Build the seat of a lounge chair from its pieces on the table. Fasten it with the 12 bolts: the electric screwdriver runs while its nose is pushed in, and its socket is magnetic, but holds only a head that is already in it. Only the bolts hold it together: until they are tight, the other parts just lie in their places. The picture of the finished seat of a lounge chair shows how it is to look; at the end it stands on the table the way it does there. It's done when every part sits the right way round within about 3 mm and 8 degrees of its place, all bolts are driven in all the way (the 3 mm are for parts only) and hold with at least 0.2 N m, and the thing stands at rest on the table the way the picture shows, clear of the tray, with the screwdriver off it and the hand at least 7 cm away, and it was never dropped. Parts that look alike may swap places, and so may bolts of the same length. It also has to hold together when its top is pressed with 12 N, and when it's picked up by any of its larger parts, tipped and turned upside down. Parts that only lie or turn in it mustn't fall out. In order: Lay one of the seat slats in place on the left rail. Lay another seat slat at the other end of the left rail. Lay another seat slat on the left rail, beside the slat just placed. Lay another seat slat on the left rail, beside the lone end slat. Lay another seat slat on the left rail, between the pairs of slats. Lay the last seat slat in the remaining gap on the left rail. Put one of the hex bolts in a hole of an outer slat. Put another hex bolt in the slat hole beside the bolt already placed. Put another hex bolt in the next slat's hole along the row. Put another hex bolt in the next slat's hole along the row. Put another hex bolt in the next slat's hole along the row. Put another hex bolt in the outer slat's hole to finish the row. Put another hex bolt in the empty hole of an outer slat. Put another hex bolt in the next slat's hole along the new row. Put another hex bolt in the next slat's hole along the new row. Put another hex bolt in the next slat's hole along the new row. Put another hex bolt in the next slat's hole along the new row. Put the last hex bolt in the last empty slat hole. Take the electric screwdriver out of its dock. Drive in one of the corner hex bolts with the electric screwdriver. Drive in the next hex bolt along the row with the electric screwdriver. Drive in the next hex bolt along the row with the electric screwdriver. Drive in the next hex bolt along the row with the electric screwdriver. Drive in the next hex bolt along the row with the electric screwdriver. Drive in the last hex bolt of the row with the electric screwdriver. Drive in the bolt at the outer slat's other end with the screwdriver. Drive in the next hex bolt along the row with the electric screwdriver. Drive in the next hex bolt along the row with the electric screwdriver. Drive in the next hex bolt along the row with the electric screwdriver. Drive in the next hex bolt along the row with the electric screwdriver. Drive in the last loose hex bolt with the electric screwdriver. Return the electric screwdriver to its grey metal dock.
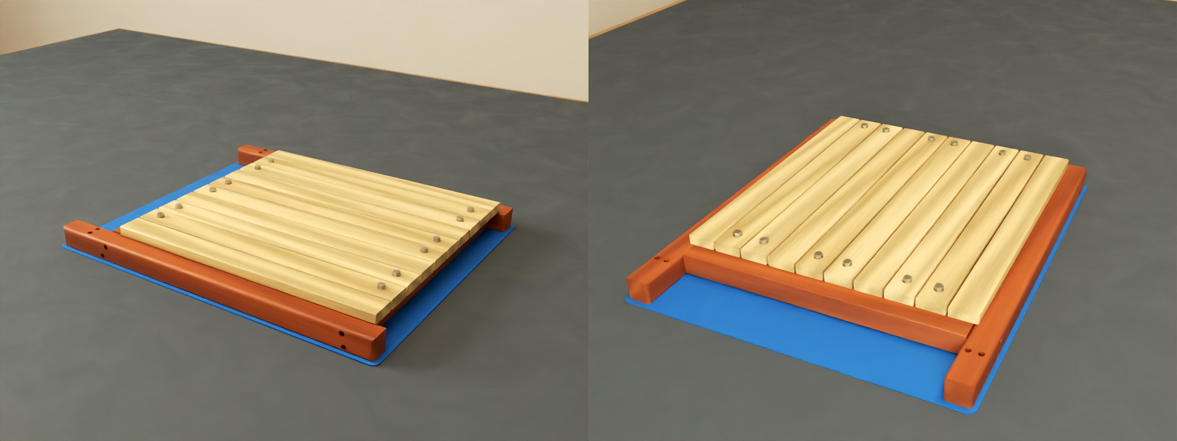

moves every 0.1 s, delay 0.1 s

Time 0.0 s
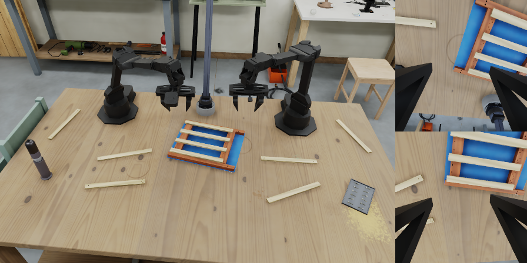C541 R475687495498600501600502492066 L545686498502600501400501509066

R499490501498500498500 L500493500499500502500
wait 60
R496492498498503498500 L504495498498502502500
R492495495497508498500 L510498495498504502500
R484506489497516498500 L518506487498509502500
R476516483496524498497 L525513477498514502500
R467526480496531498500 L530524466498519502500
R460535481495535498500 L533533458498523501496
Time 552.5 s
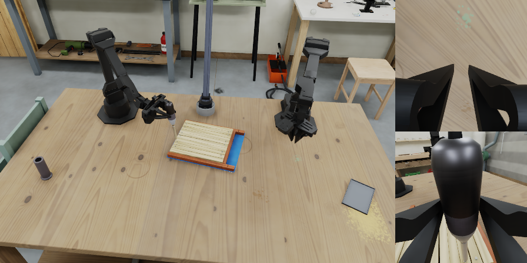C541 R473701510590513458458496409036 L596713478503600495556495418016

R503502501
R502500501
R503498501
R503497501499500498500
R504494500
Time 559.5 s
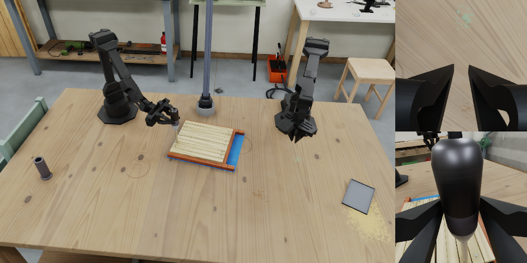C541 R477707507588524459458497409036 L596713478503600495556495418016

hold
hold
hold
R497512501
hold
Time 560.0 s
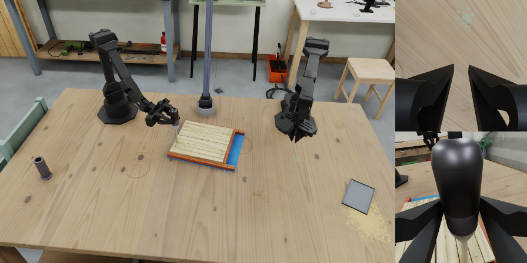C541 R477707507588524459458497409036 L596713478503600495556495418016

hold
R498512501
hold
hold
hold
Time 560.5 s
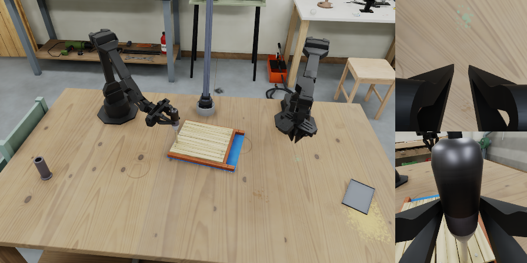C541 R477707507588524458458497409036 L596713478503600495556495418016

hold
hold
hold
hold
hold
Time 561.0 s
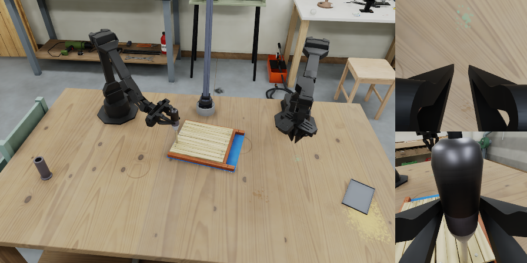C541 R477707507588524458458497409036 L596713478503600495556495418016

hold
hold
hold
hold
hold
